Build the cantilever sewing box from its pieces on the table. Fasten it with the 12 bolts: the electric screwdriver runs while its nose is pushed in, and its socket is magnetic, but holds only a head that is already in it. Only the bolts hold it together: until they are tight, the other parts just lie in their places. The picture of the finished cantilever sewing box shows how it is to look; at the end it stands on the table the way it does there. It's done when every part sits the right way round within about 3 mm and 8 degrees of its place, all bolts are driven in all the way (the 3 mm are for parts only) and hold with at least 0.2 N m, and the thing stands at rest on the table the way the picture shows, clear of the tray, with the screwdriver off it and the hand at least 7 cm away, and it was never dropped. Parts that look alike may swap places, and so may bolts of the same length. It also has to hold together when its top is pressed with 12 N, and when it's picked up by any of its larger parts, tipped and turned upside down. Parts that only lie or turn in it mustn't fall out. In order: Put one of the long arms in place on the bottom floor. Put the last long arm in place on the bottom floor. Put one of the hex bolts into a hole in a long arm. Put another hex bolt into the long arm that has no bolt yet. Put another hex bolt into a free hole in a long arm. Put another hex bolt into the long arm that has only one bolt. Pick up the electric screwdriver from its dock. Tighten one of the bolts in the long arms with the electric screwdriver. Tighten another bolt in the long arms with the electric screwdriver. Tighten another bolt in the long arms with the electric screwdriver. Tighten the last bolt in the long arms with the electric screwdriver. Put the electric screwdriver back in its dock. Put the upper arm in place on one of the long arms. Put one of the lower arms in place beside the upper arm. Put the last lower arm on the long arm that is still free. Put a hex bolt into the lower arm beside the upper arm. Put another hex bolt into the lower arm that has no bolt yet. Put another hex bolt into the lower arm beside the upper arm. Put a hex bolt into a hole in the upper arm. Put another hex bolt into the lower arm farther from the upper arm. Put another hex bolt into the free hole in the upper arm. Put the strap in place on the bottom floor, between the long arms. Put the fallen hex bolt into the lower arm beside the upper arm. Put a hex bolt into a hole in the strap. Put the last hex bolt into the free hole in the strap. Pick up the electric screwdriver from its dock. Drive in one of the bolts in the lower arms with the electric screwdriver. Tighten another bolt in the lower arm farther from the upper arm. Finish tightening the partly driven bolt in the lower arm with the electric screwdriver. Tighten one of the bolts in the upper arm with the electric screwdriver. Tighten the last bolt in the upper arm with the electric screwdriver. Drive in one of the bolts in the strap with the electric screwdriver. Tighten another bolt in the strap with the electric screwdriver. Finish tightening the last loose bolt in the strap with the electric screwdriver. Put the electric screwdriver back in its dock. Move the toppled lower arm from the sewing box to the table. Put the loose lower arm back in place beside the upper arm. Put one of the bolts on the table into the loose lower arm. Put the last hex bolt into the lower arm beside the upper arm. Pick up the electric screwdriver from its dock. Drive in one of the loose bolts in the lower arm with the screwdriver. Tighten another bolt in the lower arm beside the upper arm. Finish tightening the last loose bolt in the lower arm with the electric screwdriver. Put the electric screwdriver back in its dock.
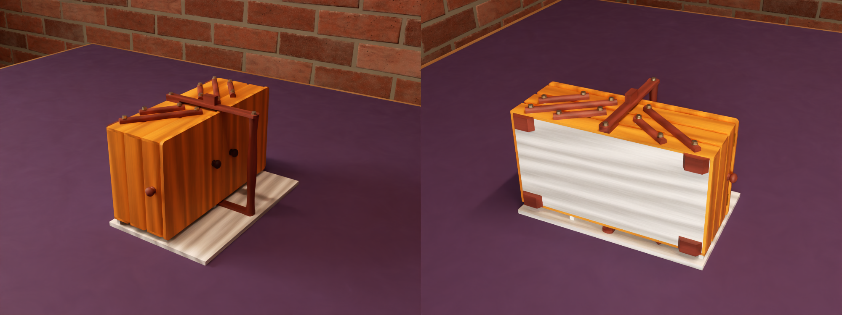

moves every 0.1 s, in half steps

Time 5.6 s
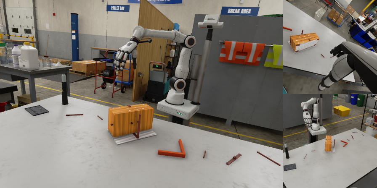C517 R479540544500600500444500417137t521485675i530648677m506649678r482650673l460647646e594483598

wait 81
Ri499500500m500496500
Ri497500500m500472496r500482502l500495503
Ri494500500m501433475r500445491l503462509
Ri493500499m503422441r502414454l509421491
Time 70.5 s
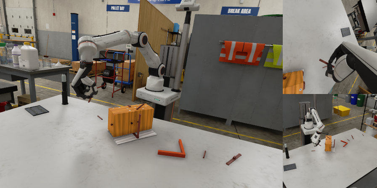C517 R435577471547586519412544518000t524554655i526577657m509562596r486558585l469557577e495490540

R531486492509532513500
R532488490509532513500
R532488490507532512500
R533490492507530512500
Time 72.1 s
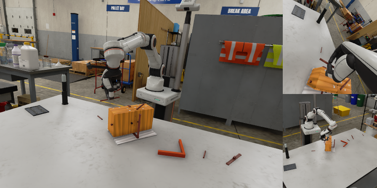C517 R464575462515599497466508594000t525554655i526577657m509562596r486558585l469557577e509492530

R542508496504534509500
R542510496504534509500
R542512498504534509500
R544512499504534507500
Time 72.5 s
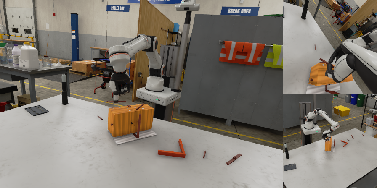C517 R473577461505600497491504600000t525554655i526577657m509562596r486558585l469557577e512495527

R546514499504534507500
R544520499505532505500
R531526500503522503500
R514530502502510501500
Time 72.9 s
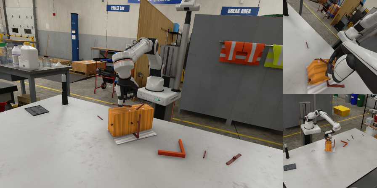C517 R481583460500600500512500599000t525554655i526577657m509562596r486558585l469557577e513499524

R503522503
hold
hold
hold
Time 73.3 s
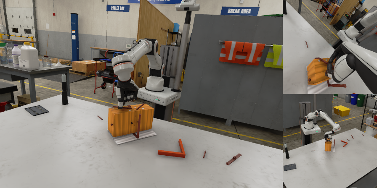C517 R481584460501600500512500599000t525554655i526577657m509562596r486558585l469557577e513500523

hold
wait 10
Rt500503499
hold
hold
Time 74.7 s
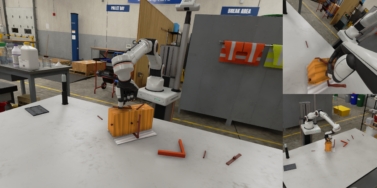C517 R481584460501600500512500599000t524554655i526577657m509562596r486558585l469557577e513500523

hold
hold
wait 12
R499500502
R496504499
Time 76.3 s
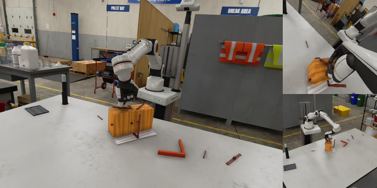C517 R481585460501600500512500599000t524554655i526577657m509562596r486558585l469557577e513500523

R492508498
R494508498500498500500
R498504501
hold
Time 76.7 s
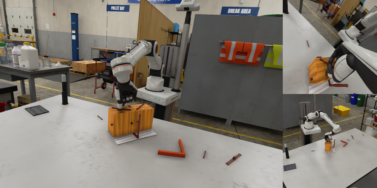C517 R480587460501600500511500599000t524554655i526577657m509562596r486558585l469557577e513502522

hold
hold
hold
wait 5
R499500502
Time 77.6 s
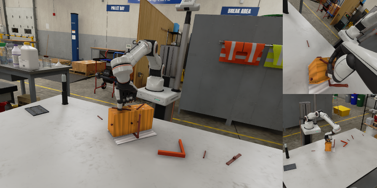C517 R480587460501600500511500599000t524554655i526577657m509562596r486558585l469557577e513501522

hold
R499502502t500502499i500498499
Rt500501500i500499500
Rt500499500i500501500
Rt500498500i500502500
Rt500497500i500503500
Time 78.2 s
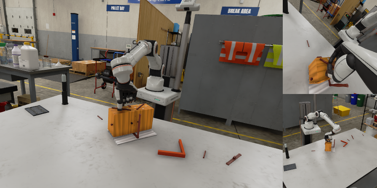C517 R480587460501600500511500599000t524553655i526577656m509562596r486558585l469557577e513502522

Rt500497500i499504501
Rt500497500i499504501
Rt500497500i499504501
R499498504t500499500
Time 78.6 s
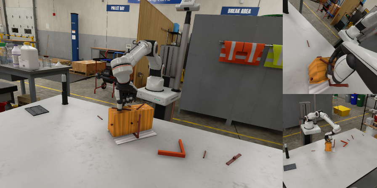C517 R480587459501600500511500599000t524550655i526580656m509562596r486558585l469557577e513502522

R499492504t500501500
R501486502t500499500i499506501m500500502r500500502l500499502
R504478501i499504500m500500503r500500503
R510472503i500502500l500500504
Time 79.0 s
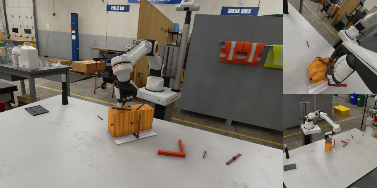C517 R480584459501600500511500599004t524549655i525586657m509562597r486558587l469556579e513501522

R520474501i500499500m499500503r500500503l501500502
R527480501m499500503r500500503l501500502
R527490499m500500503r500500503l501500502
R521494499m500500503r500500503l501500502
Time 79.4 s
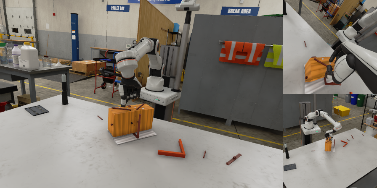C517 R486580459500600500511500599004t524548655i525586657m509562601r486558591l469556582e515499523

Rm500500503l501500502
R503498503m500500503r500499502
R499498504m500500503l500499501
Rr500499501
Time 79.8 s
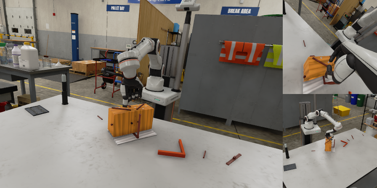C517 R487580459500600500511500599004t524548655i525585657m509562605r486557593l469556584e516498523

hold
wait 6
R502498507
R508496518
R512496532
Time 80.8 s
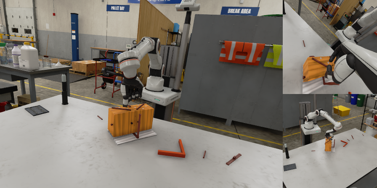C517 R488580460501600500511500599004t524548655i525585657m509561605r486557594l469555584e516496524

R515494545
R517492554
R522492559
R525492562
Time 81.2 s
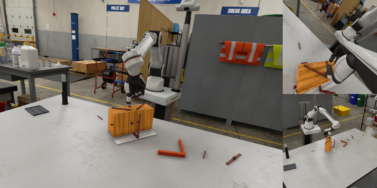C517 R492579471500600499511501599004t524548655i525585657m509561605r486557594l469555584e519485533

R526494560
R521494553
R518494544
R514494535
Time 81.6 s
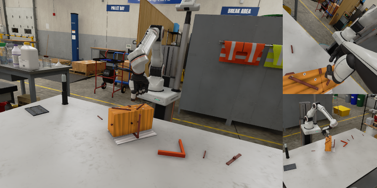C517 R496579481500600499511501599004t524548655i525585657m509562605r486557594l469555584e522476542

R508496518
hold
hold
hold
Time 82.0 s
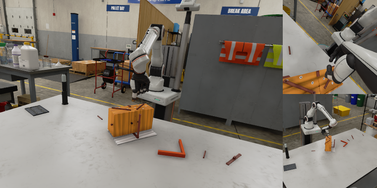C517 R498578484500600499511501599004t524548655i525585657m509562605r486557594l469555584e523475543

R499498504
hold
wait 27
R499494502i500498499
R499482502t501503499i501497498m500500499r500500499l501500499
